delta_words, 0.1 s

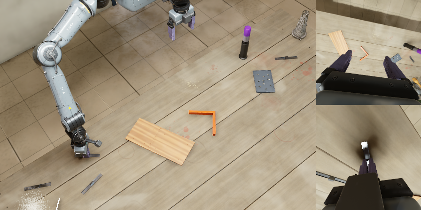R -446 1546 828, 0 100 0, 4 0 100, 7. L 25 1125 1185, 0 100 0, 81 0 59, 94. Base. Camera 1563, -6 81 58, 100 7 0

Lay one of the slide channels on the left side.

R up 10 tipaway 0 close 7 L right 0
